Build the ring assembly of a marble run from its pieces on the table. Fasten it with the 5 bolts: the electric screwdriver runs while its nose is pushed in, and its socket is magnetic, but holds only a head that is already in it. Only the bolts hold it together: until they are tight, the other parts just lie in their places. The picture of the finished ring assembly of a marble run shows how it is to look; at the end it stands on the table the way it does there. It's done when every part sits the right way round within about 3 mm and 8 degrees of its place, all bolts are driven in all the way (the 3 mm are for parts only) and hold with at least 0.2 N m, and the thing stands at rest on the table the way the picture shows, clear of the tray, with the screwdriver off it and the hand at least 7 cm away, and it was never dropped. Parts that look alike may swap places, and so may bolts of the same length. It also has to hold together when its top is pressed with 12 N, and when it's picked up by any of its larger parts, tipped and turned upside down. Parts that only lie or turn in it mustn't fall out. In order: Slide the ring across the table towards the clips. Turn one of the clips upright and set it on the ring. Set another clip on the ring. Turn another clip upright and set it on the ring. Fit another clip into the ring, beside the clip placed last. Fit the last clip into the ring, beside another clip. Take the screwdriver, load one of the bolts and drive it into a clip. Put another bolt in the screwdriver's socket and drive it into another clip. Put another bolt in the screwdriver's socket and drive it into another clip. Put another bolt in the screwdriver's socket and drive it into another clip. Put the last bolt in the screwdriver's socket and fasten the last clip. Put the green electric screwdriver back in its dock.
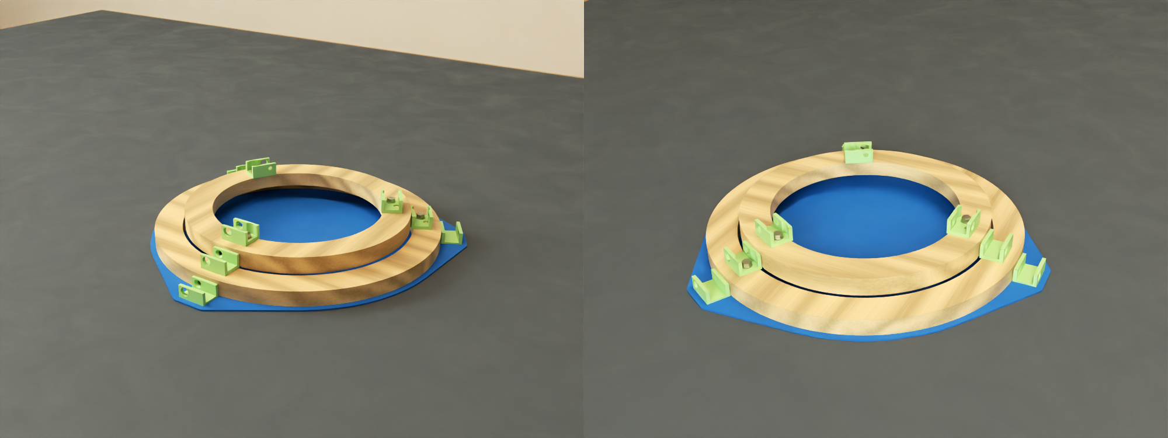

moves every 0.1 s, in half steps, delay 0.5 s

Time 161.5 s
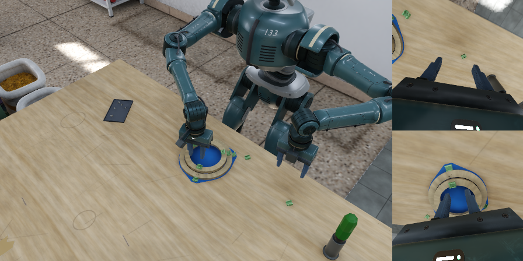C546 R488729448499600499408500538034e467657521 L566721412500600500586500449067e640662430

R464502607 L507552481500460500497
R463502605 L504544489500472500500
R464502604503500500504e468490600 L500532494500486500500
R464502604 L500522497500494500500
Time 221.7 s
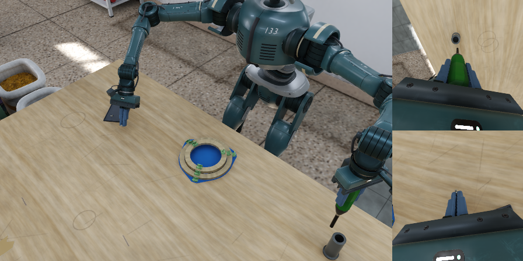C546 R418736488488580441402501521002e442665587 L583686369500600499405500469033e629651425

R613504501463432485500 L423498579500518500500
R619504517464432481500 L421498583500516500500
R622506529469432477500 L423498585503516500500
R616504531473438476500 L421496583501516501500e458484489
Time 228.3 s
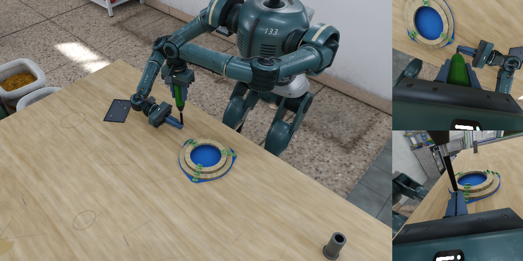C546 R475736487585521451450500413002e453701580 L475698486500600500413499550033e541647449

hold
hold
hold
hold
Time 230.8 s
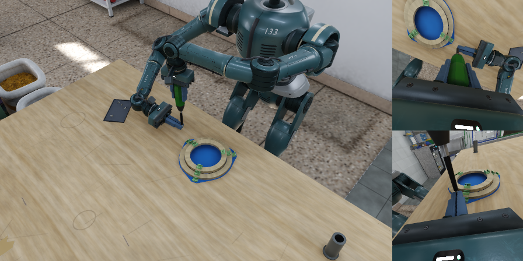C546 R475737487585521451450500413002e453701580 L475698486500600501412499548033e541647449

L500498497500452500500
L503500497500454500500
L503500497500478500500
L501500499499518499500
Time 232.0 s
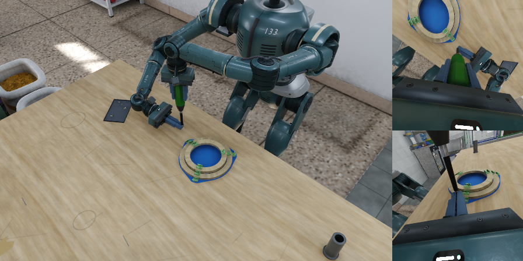C546 R475737487585521451450500413001e453701580 L475698486500600500409499542033e541647449

L501500501499506501500
L501496499500458500500
L500494497500422500500
L501494499500408500500
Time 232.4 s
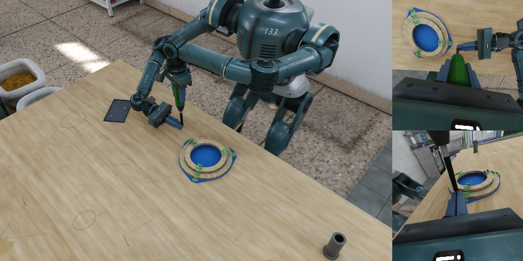C546 R475737487584521451450500413002e453701580 L475698486500600501452499588033e540649449

L501494499500426500500
L501494499500462500500
hold
hold
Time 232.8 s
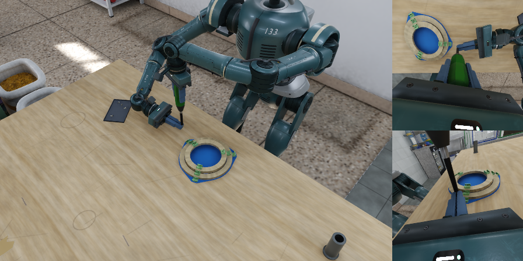C546 R475736486585521451450500413001e453701580 L475698486500600500435500576033e540648449

hold
hold
R501504501501500501514
R501504501501500501511
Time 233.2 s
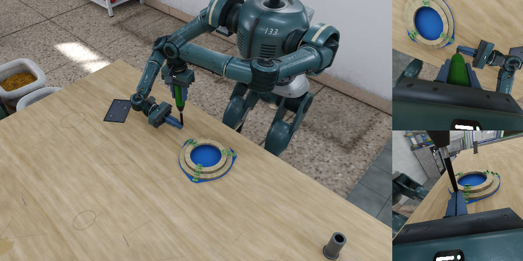C546 R475736486585521451450500413001e453701580 L475698486500600500413500549033e541648449

hold
hold
hold
L500496500
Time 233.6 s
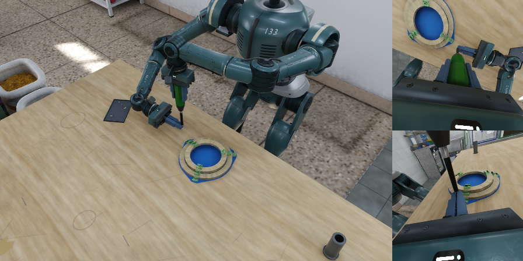C546 R475737487585521451450500413007e453701580 L475698486500600500413500550033e541647449

L500492500
L500488500
L501484501
L501482501
L501482501
L500486500
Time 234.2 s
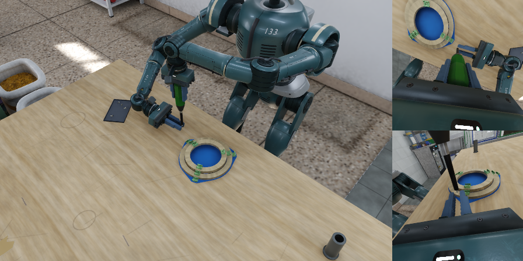C546 R475737487585522451450500413012e453701580 L475697486500600500413500550033e540647449

L500490500
hold
L500496500
hold
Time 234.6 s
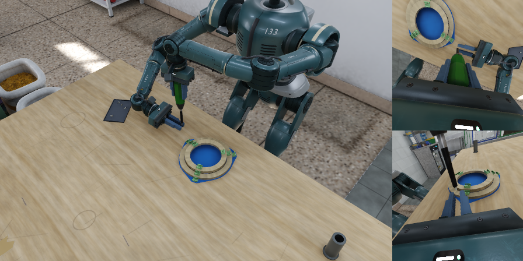C546 R475737487585522451450500413012e453701580 L475695486500600500413500550033e541646450

hold
hold
hold
hold
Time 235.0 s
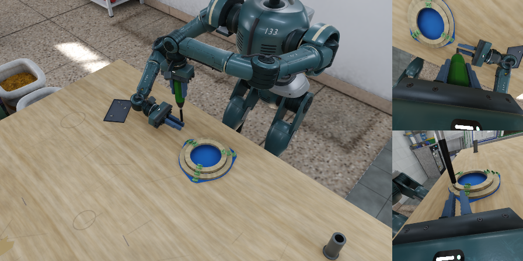C546 R475737487585522451450500413012e453701580 L475693486500600500413500550033e541645450

hold
hold
hold
hold
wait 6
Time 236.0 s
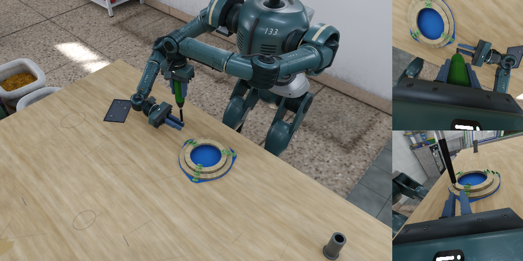C546 R475737487585522451450500413012e453701580 L475693486500600500413500550033e541645450

hold
hold
hold
hold
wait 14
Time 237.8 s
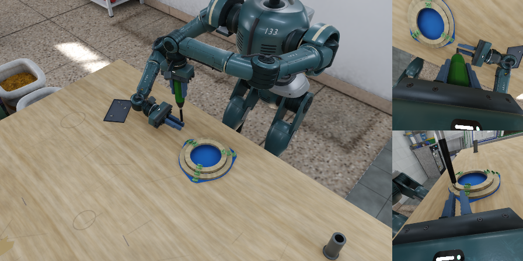C546 R475737487585522451450500413012e453701580 L475693486500600500413500550033e541645450

hold
hold
hold
hold
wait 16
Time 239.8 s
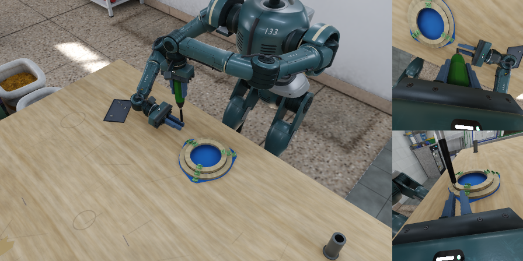C546 R475737487585522451450500413012e453701580 L475693486500600500413500550033e541645450

hold
hold
hold
hold
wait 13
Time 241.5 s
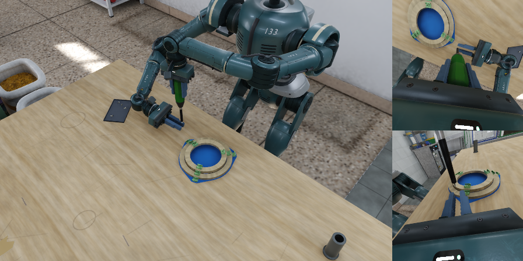C546 R475737487585522451450500413012e453701580 L475693486500600500413500550033e541645450

hold
hold
hold
hold
hold
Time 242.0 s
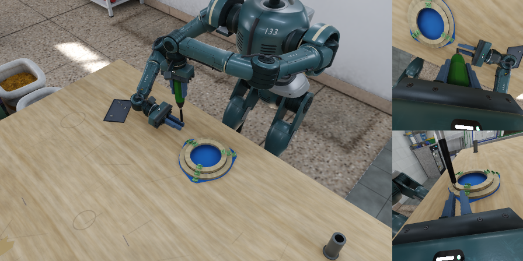C546 R475737487585522451450500413012e453701580 L475693486500600500413500550033e541645450

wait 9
L501496499
L502498493501500499500
L504498480504500499500
L508500464507500496500
R497500497 L512502447512500495500
R489498494501500501500 L514512434515500492500
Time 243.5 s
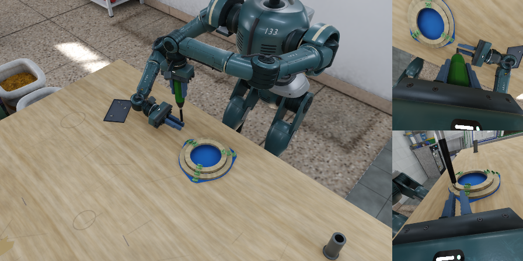C546 R475737487585522451450500413012e453701580 L475693486500600500413500550033e541645450

R478496485501500504503 L517522426516500491500
R459492469504500507500 L518532420515500492500
R442490455505500509497 L516536424515500492500
R428488446508500512500 L512534441512500495500
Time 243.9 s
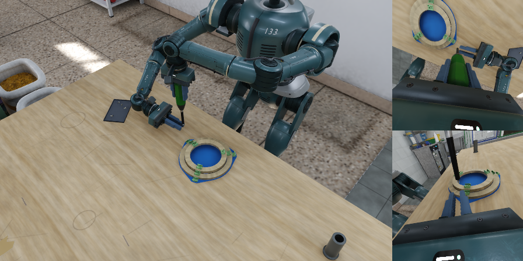C546 R475737486585522451450500413012e453701580 L477694479502600505413499550033e543647446

R429488438509498516500 L508528464507500496500
R446492427511498522500 L504518483
R475498423514500525500 L502510493
R509504428515500526500
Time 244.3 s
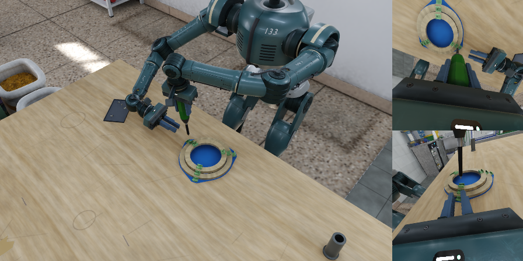C546 R466735481583526452450500413012e452699572 L480700463508598516413499550033e549653440

R542510439515500526500
R569514455513500523503
R584516471509500519503
R586518482508500515497
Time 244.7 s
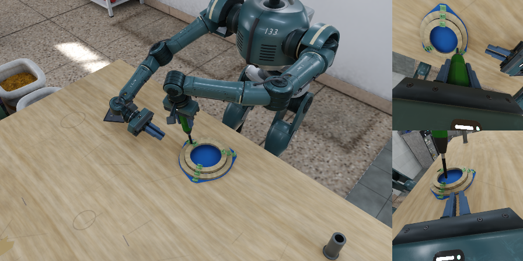C546 R455734466579541455451500413008e454691550 L481705458509598520413498550033e550656438

R580518488506500510500
R559520491504500507500
R536520495502500506500
R514516498
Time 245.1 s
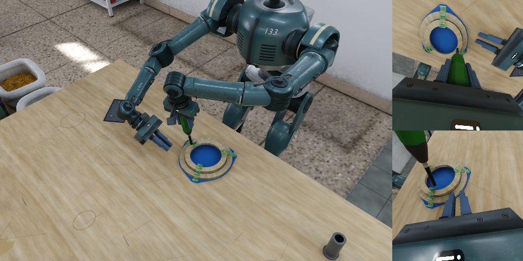C546 R468736456571558460451500413011e454689547 L481705458509598519413498550033e550656438

R504510499
hold
hold
hold
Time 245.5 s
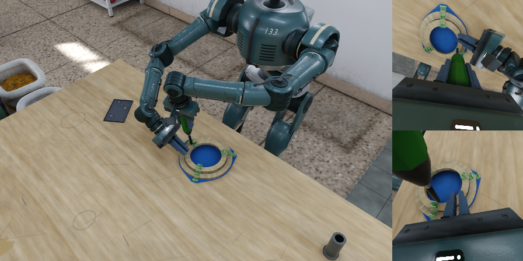C546 R481740454567564462451500413007e455690547 L481705458509598519413498550033e550656438

hold
hold
hold
hold
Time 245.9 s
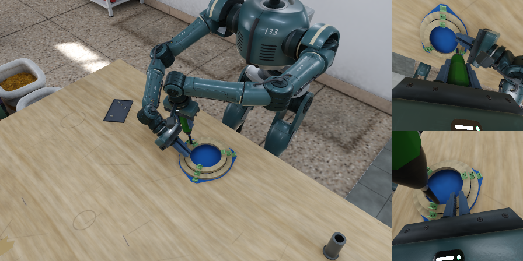C546 R481742454567564463451500413007e455691547 L481705458509598519413498550033e550656438

hold
hold
hold
hold
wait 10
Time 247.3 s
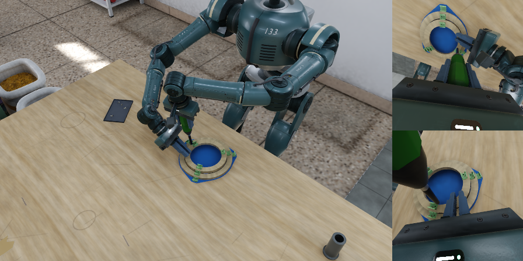C546 R481742454567564463451500413007e455691547 L481705458509598519413498550033e550656438

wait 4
L501498501
L501500504
L502502506
L504502507503500500500
L505502509
L505500509
L504500507
L504500507
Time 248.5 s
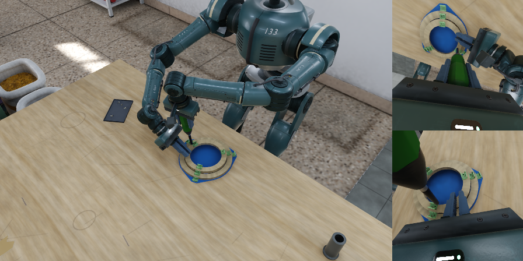C546 R481742454567564463451500413007e455691547 L481705459509598519413498550033e550656438

L504502507
L504502507
L504502507
L502504506
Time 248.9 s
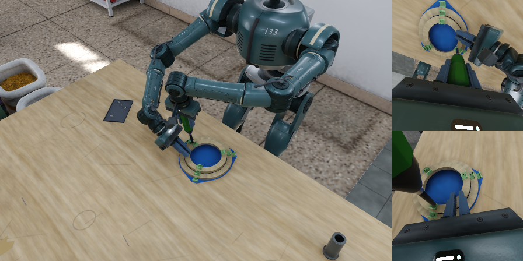C546 R481742454567564463451500413007e455691547 L482706461509597521413498550033e551657437

L501506501
L500506500
L500504500
L500504500
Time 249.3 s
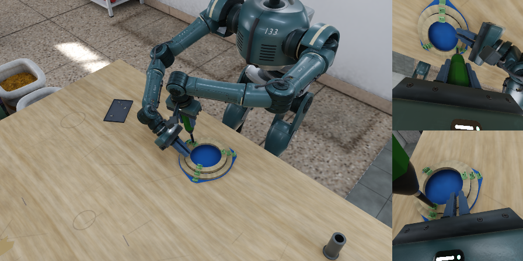C546 R481742454567564463451500413007e455691547 L483707462509597521413498550033e551658437

L500504500
hold
L501502501
hold
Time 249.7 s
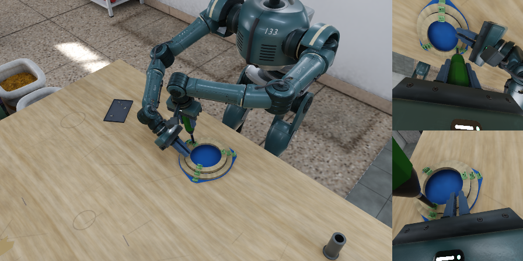C546 R481742454567564463451500413007e455691547 L483708462509597521413498549033e551658437

L500498500
hold
hold
hold
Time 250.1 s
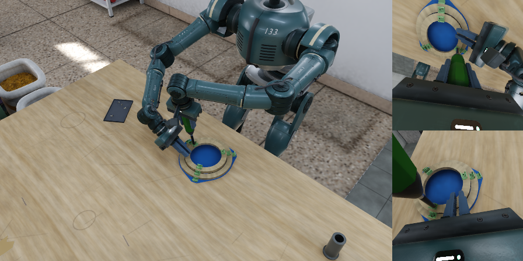C546 R481742454567564463451500413007e455691547 L483709462509597521413498550033e551659437

hold
hold
hold
hold
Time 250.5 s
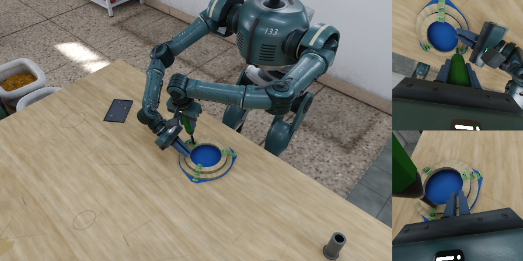C546 R481742454567564463451500413007e455691547 L483709462509597521413498550033e551659437

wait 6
L503498500
hold
hold
hold
L500498497
hold
L499498499
L497498500
L500498503496500501500
L504498507491500502500
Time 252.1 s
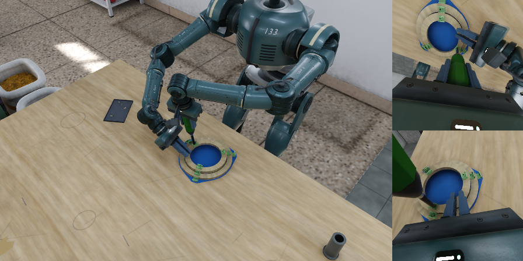C546 R481742454567564463451500413007e455691547 L483709462509597521413498550033e552659437

L508496512488500505500
L509496513487500506500
L509496516487500506500
L510498518487500506500
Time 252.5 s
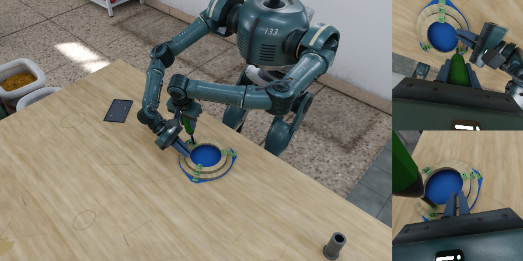C546 R481742454567564463451500413007e455691547 L483709462509597520413498549033e552659437

L509498519487500506500
L507498517487500506500
L505498514488500505500
L505496512493500504500
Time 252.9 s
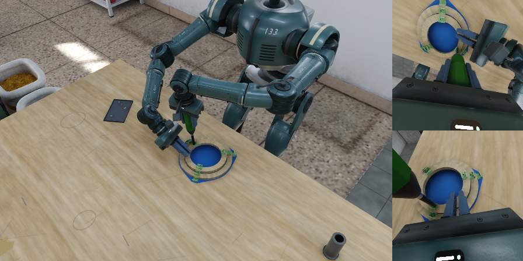C546 R481742454567564463451500413007e455691547 L485709465505599512413499550033e553657436

L504496507496500501500
hold
hold
L500498500
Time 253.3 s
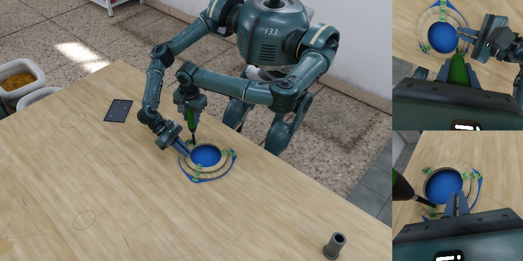C546 R481742454567564463452500413007e455691547 L486710468501600502413499550033e554655435

hold
hold
hold
R500504500 L503498500
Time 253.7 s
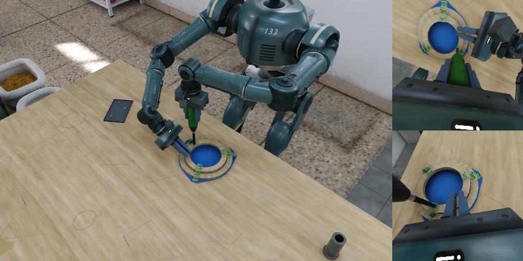C546 R481742454567564463452500413007e455691547 L487709470500600499413500550033e554655435

R500508500 L504500499
R500508500 L504500496
R500506500
R500506500 L501500499
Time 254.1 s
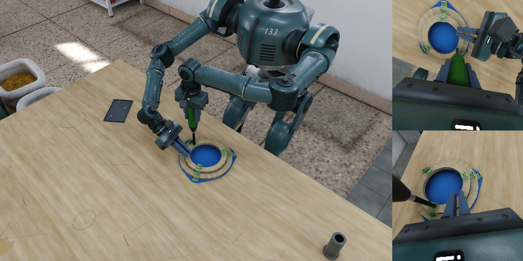C546 R481742454567564463451500413007e455691547 L487709470500600500413500550033e553655435

R500508500 L500500500
R500506500 L499500501
R500504500 L494500502
R500504500 L493500504
